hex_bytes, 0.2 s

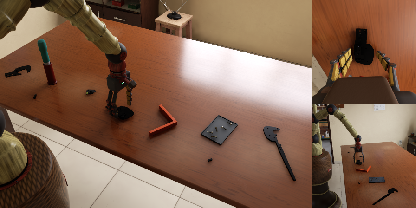R -152 866 997, 0 100 0, 62 0 79, 86. Base. Camera 901, 0 65 76, 100 0 0

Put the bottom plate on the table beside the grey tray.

7FB804861800800800592800800800
